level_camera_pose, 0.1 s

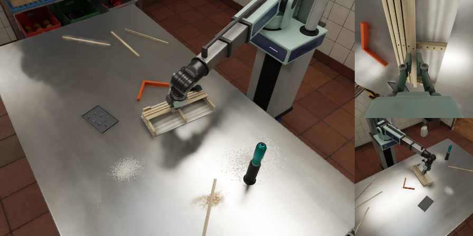R -17 926 879, -16 93 32, 45 36 -82, 11. Base. Camera 987, 0 75 66, 100 0 0
R496731470484593532545536418011 B500500500

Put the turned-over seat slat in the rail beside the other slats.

R496733470484593533545536418007
